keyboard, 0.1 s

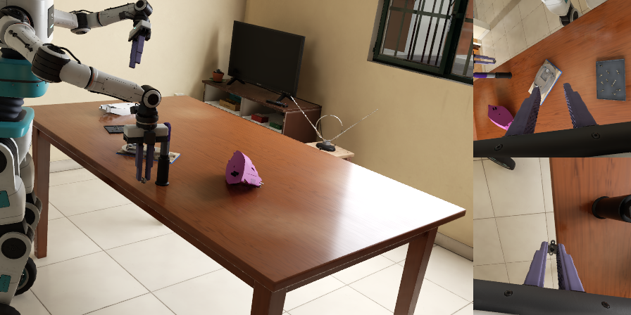R -219 657 1652, 0 100 1, 89 -1 46, 17. L -370 420 2298, 1 80 -60, -48 53 70, 43. Base. Camera 726, 4 32 95, 99 -12 0

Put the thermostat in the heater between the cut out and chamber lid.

R> a12 r2 w15 i1 e6 x9
